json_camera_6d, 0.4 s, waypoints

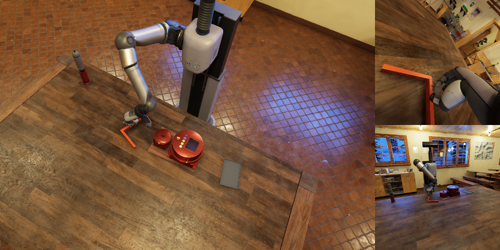R -300 2 1265, -13 51 85, -99 -2 -14, 0, tips 14 34 90, 16 45 91, 6 37 57, -9 35 50. Base. Camera 1168, 10 -51 -85
{"arm": {"position": [-0.300, 0.002, 1.265], "rotation": [0.054, 0.858, -0.511, -0.990, -0.022, -0.142], "gripper": 0.000, "thumb": [0.014, 0.034, 0.090], "index": [0.016, 0.045, 0.091], "middle": [0.006, 0.037, 0.057], "ring": [-0.009, 0.035, 0.050]}, "base": [0.000, 0.000, 0.000]}

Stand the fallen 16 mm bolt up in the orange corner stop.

{"arm": {"position": [-0.308, 0.002, 1.260], "rotation": [0.367, 0.815, -0.448, -0.921, 0.251, -0.297], "gripper": 0.000, "thumb": [0.015, 0.036, 0.089], "index": [0.016, 0.043, 0.090], "middle": [0.006, 0.037, 0.057], "ring": [-0.009, 0.035, 0.050]}, "base": [0.000, 0.000, 0.000]}
